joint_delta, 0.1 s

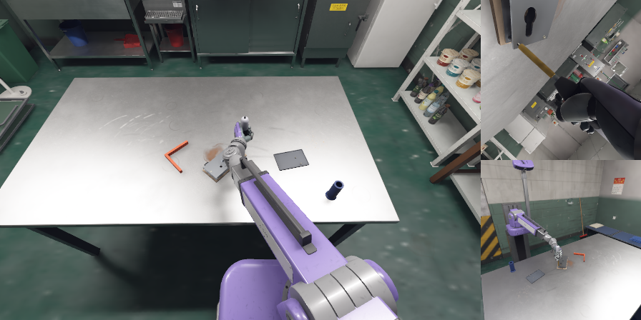R joints -24 67 68 -101 -38 19, 717 121 154, 62 -78 -12, 76 63 -17, 0, tips 36 66 101, 19 31 74, 5 29 74, -8 26 69, -20 27 69. Torso joints 685. Base. Head 1 55. Camera 27 173 894, 57 1 -82, 2 -100 0

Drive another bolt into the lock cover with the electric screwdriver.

R499494502484494507500t498503499i501498492m500500500r500502483l503500482 E500500
